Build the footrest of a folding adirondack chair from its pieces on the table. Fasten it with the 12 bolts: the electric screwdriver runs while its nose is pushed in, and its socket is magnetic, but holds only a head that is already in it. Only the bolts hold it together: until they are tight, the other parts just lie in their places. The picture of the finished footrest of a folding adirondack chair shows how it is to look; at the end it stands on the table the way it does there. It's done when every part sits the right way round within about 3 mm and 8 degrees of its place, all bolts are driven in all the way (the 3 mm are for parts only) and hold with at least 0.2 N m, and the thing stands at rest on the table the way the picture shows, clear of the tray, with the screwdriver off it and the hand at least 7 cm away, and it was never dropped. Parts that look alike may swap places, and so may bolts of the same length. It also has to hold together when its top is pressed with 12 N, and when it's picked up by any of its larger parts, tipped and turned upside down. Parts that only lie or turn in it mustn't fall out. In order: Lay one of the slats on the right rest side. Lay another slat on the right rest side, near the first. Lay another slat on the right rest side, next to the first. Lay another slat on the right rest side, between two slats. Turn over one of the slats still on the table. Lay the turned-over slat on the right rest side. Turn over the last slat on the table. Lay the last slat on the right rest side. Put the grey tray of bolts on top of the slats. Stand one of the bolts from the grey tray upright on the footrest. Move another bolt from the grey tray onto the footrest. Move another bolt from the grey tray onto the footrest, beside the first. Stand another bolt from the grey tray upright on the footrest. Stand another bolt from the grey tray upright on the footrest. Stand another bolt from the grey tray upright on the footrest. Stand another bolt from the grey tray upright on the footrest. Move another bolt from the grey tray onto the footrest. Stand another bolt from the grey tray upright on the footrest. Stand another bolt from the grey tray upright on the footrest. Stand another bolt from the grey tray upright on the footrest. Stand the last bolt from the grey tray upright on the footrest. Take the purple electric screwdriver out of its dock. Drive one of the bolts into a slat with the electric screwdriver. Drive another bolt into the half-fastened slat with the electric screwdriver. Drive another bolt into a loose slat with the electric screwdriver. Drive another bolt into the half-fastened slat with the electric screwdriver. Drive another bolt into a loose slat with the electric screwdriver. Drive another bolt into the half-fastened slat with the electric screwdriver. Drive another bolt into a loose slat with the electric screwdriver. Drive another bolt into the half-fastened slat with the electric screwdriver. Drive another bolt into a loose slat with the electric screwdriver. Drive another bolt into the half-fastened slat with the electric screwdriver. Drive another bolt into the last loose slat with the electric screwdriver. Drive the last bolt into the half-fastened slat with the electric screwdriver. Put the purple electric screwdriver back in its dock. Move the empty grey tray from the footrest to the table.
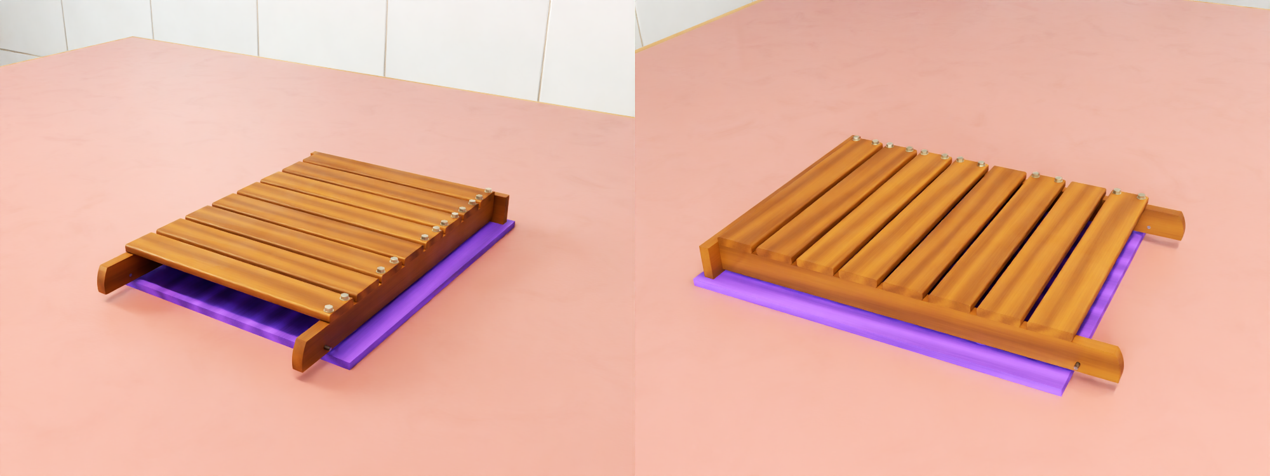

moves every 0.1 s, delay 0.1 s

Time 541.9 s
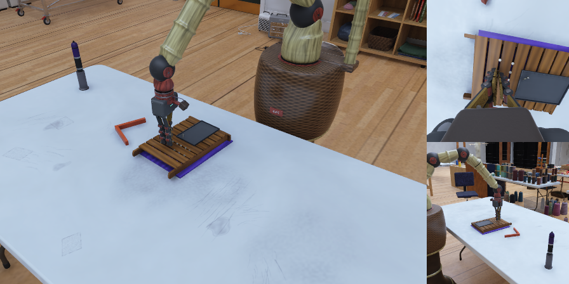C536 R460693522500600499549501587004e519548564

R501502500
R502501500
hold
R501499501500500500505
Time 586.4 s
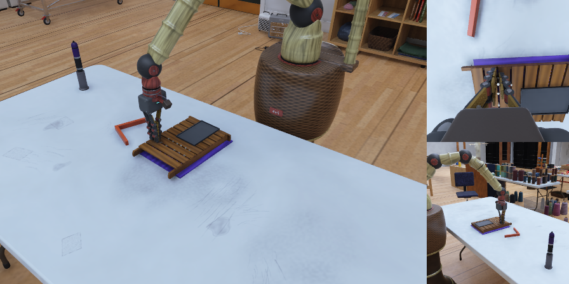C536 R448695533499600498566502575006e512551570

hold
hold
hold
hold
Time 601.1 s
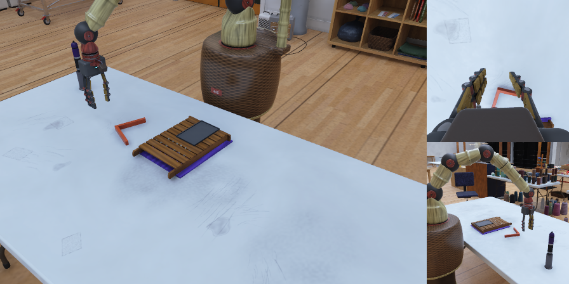C536 R385683580499600499567501574060e454544618

R495478512500499500500
R491467519500498500500
R489460524500498500500
R487455527500498500500
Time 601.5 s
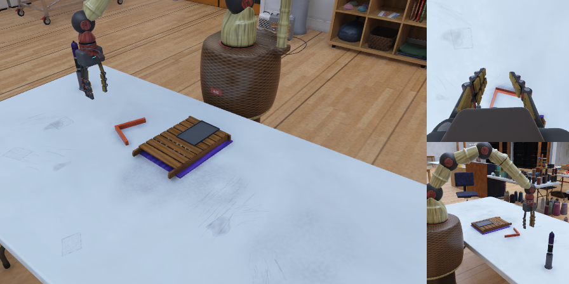C536 R382672586499600499566501575060e455539622

R487455529500497500500
R486457531500497500500
R485461533501497500500
R483465537501497500500
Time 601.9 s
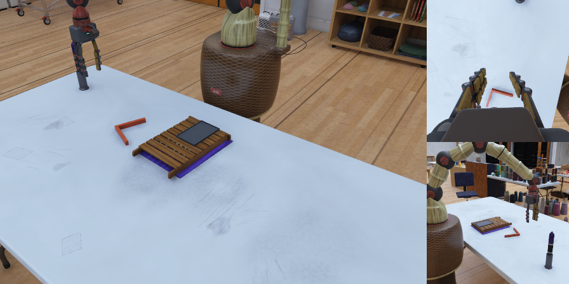C536 R374652601499600499562502578060e459528633

R482470541500497500500
R480477545500497499500
R479483547501496499500
R479488547501496500500
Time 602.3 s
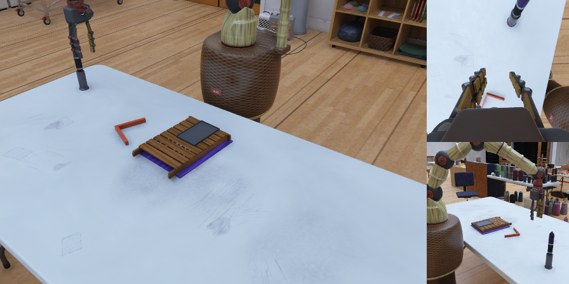C536 R367643618500600498559502581060e458526640

R479490547500496501500
R480493548500496501500
R479495548501496500500
R478496546501496500500
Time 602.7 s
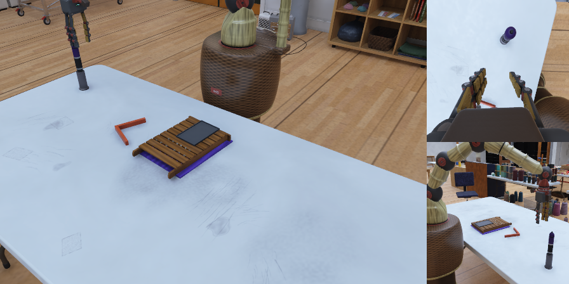C536 R356639641500600498553502585060e451529652

R480498541501497500500
R486498530501498501500
R492497519500498501500
R499497508
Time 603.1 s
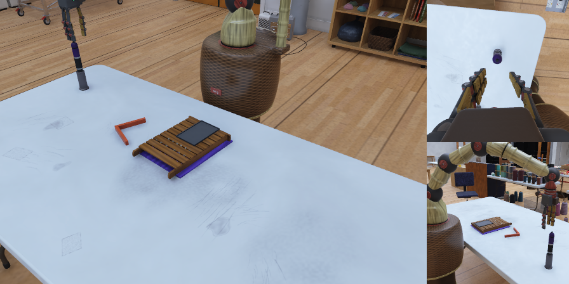C536 R348639655500600498550501587060e446533658

hold
hold
hold
hold
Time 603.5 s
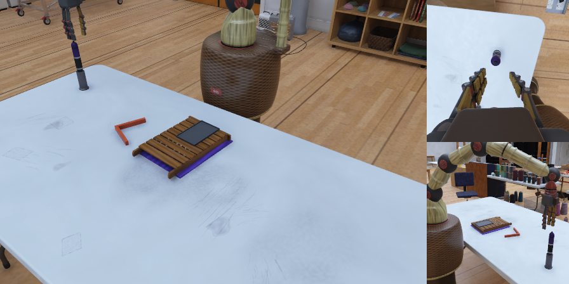C536 R348639656500600498549501587060e446533658

hold
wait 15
R499500501
R491504504
R485512506501500501500
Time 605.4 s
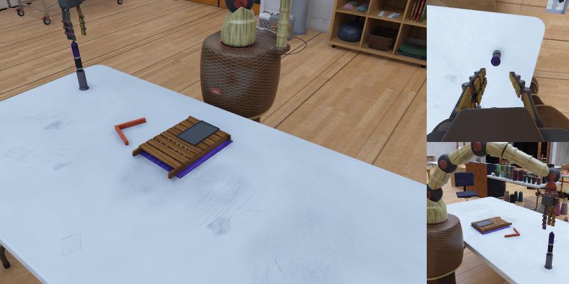C536 R347640656500600498549501587060e445535658

R487524506
R493535504
R498540502
R501541500
